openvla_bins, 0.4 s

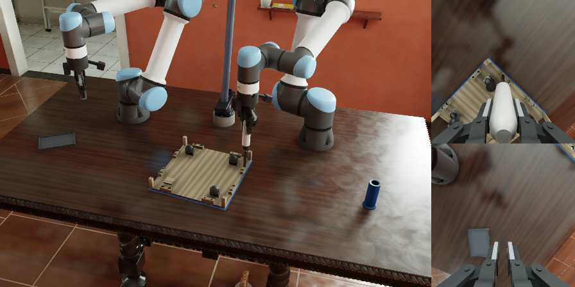R -505 -197 1710, -1 83 55, 27 54 -80, 11. L 113 -63 1644, 1 83 56, 40 51 -76, 30. Camera 1075, 1 -83 -56

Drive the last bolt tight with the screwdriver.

128 128 128 128 128 128 34 128 129 128 128 128 128 62
